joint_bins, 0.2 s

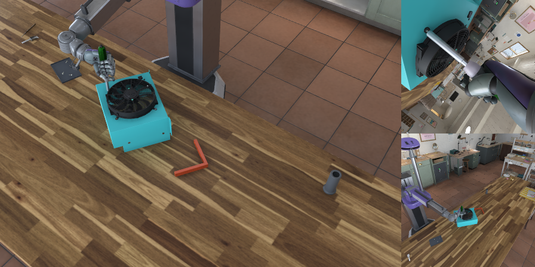R joints -7 84 218 -99 85 -8, 759 313 262, 56 82 -11, -83 54 -14, 0, tips 34 65 102, 18 32 75, 6 29 74, -8 26 69, -20 28 64. Torso joints 650. Base. Camera 1492 1259 1344, -51 -37 -77, -59 81 0

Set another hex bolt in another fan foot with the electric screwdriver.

128 128 128 128 128 128 0 128 128 128 128 128 128 128 128 128 128 128 128 128 128 128 128 128 128 128
